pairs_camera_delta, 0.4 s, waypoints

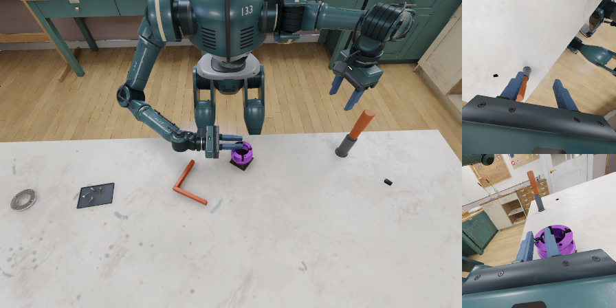R 30 -41 798, 99 2 10, 3 87 -49, 22. L 319 -161 643, 1 55 83, -37 -77 52, 60. Base. Camera 724, -1 -56 -83

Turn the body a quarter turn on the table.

R: position x=+0 y=-1 z=+1 grip=+8 | L: position x=+0 y=+0 z=+0
